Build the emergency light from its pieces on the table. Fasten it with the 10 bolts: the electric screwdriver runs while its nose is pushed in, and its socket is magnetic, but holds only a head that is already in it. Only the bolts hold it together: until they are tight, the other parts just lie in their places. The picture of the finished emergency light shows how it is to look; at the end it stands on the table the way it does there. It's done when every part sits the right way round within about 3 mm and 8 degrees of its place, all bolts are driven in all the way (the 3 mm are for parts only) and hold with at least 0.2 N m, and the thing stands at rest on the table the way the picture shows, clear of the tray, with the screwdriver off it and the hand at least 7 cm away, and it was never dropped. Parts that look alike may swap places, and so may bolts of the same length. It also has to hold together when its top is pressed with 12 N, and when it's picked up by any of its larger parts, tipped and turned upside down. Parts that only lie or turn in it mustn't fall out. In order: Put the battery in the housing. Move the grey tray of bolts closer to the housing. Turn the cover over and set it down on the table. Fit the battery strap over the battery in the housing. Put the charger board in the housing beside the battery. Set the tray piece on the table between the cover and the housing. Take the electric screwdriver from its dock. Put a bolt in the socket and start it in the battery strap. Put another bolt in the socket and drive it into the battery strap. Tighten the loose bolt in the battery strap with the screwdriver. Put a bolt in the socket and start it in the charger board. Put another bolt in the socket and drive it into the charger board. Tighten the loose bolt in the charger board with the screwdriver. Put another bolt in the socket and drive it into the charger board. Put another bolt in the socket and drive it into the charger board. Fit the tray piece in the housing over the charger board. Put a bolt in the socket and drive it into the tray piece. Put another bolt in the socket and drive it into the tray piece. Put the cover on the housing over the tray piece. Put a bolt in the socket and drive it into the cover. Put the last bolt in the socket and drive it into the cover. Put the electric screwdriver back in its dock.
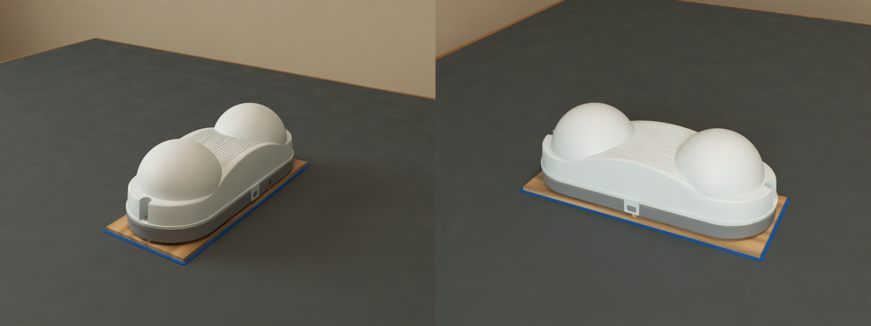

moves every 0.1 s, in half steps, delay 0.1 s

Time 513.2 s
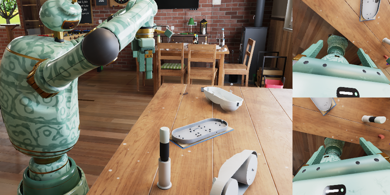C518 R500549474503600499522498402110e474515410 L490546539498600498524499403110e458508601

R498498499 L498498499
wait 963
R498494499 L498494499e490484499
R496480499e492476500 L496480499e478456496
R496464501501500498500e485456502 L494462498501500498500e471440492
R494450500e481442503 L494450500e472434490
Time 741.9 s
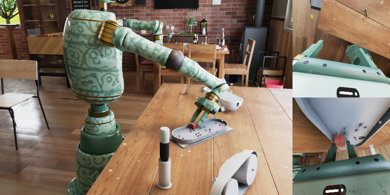C518 R556622525444573460556498417032e530546525 L525572697512599503495504400110e455516734

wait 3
R500498500
R502496501
R505492504
R510486509
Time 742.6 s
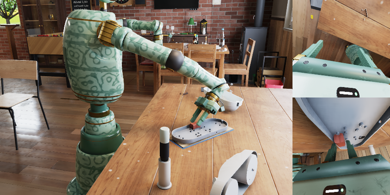C518 R556622525444573460556498417032e530545525 L524572697512599503495504400110e455516734

R517476513
R526468518
R530464521500500500528
R526468518
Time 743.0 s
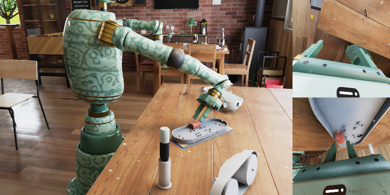C518 R560617528444573460556498417032e532544529 L524572697512599503495504400110e455516734

R518478511
R507490504
hold
hold
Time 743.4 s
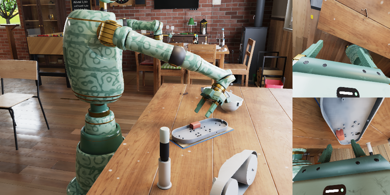C518 R564612530444573461556498417060e534542534 L524572697512599503495504400110e455516734

R500498500
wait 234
R499498502502500499500 L499502504500498500500
R497490510504500495500 L499510512500494500500
R496480522507500490500 L499522527499488502500
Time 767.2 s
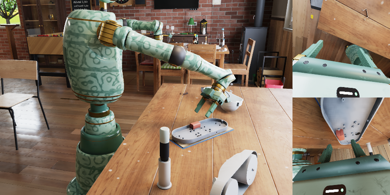C518 R564612531444573461556499417060e534542533 L525573698512599503496504400110e455516734

R496468536511498482500 L499538548497482503500
R497460549515496477500 L501550563497476503500
R497454555518496474500 L503556571497472503500
R496454557520496474500 L503558571497472503500
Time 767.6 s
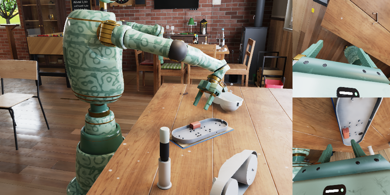C518 R564605539457584466558497418060e533535522 L525582709509600503511502401110e453519735

R496452559520496474500 L501562571496472505500
R496452559520496474500 L500560568496472505500
R496452559520498472500 L501556569497472503500
R496450559520498472500 L501554569497472503500
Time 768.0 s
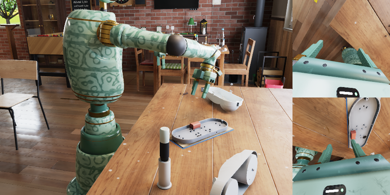C518 R563595552476594478560497420060e530528514 L525595724504600501532500405110e452525735

R496448559520496474500 L503556569497470503500
R498448558518494474500 L503558569497470503500
R502448559518496474500 L503558569497472503500
R503446557518496474500 L503550563499476504500
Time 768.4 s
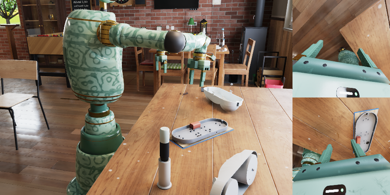C518 R563583566499600492562495421060e528523509 L526609741500600498553498415110e456532732

R501448556518496474500 L502538544499484502500
R497456547517496478500 L501522525500490500500
R495468534513498485500
R497480520507498490500 L499500502
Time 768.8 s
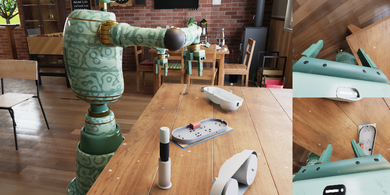C518 R563574576514599503563493422060e528521508 L526615748499600497561498420110e459536730

R497492510
L500500500
hold
hold
hold
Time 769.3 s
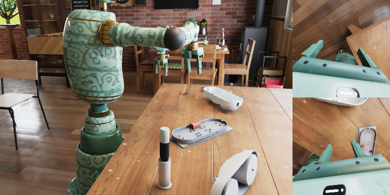C518 R563573578517598505563493423060e528521508 L526615748499600498560499420110e460536730

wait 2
B500501499
B501503493
B502509483
B502515472
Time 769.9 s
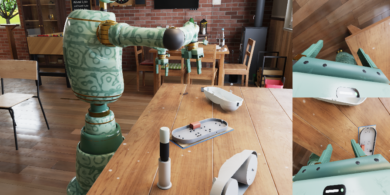C518 R562573577517598505562493422060e527521508 L528615748499600498559499419110e461536730

R499498502 B503520461
B505525451
B507531441
B508534434
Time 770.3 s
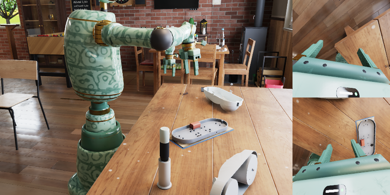C518 R557573569518598502551493414060e516521506 L545615743499600498549499413110e474536734

B508537428
B508539424
B509541422
B510541421
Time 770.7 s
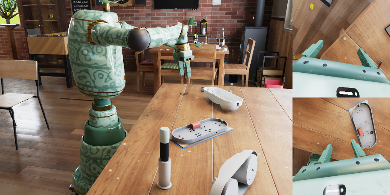C518 R546573558518598498531493405060e493521505 L573615730498600498528499404110e500536737

B509540422
B509539424
B508537428
B507534435
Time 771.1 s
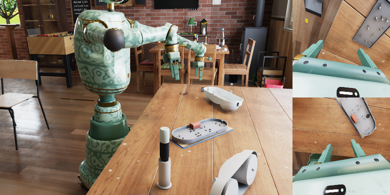C518 R531573548517598494506493400060e463521512 L601615708498600499503499400110e536536732

B506530443
B505525452
B504520461
B503514472
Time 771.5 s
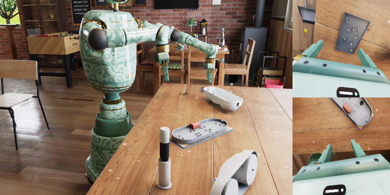C518 R523573545516598492493493401060e451521517 L613615694498600499489499401110e550536727

B501508485
hold
hold
hold
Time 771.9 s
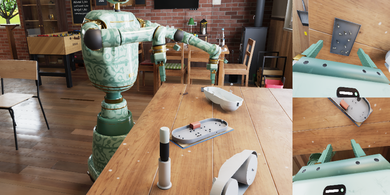C518 R520573544516598491489493401060e446521520 L616615690498600499485499401110e556536724

hold
hold
hold
hold
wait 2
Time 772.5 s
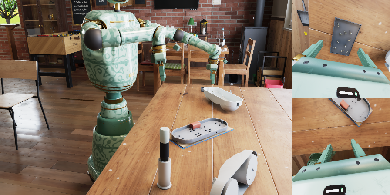C518 R520573544516598491489493401060e446521520 L616615690498600499485499401110e556536724

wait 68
L500502500
L499510498
L499520498
L497534495
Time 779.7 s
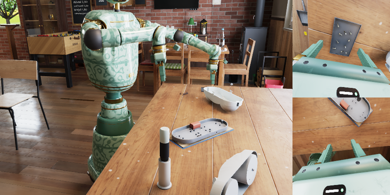C518 R520573544516598491489493401060e446521520 L616616689498600499485499401110e556536724

L498544491500502500500
L498548493
L499542496
L498532499
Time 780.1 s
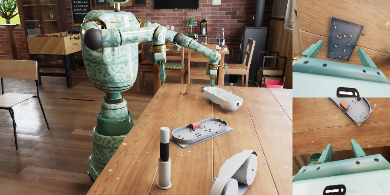C518 R520573544516598491489493401060e446521520 L616626688497600499485499401110e556541719

L498522499
L498512499
L500504500
hold
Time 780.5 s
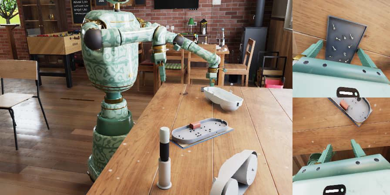C518 R520573544516598491489493401060e446521520 L615630688497600499485499401110e555545716

L500500500
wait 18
L498498501500500500476
hold
hold
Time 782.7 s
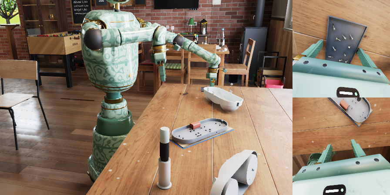C518 R520573544516598491489493401060e446521520 L615630688497600499485498401095e555545716

L501500502
hold
hold
hold
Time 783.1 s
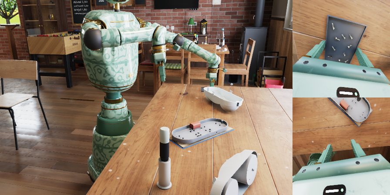C518 R520573544516598491489493401060e446521520 L615630688497600499485498401096e555545716

hold
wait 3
L501492502
L501484502
L501470502
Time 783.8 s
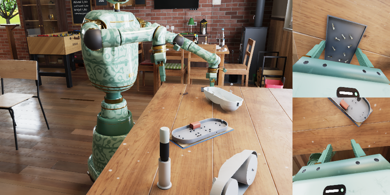C518 R520573544516598491489493401060e446521520 L615630688497600499484498401096e555545716

L501458498
L499460498
hold
hold
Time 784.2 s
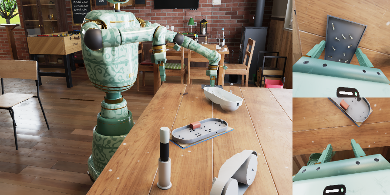C518 R520573544516598491489493401060e446521520 L615624688497600499485499401096e556541720

hold
hold
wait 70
L495492496
L484492489
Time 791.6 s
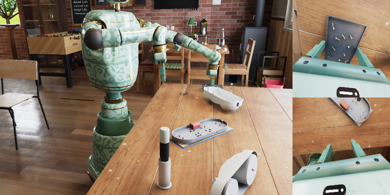C518 R520573544515598491489493401060e446521520 L616625688497600499485499401096e556541720

L469490479
L446490462500502500500
L429492451e498484522
L420494446
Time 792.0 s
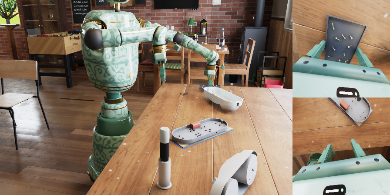C518 R520573544515598491489493401060e446521520 L609624683498600499484499401096e555540723

L414494445500502500500
L414494445
L416492443499502502500
L416492443499502502500
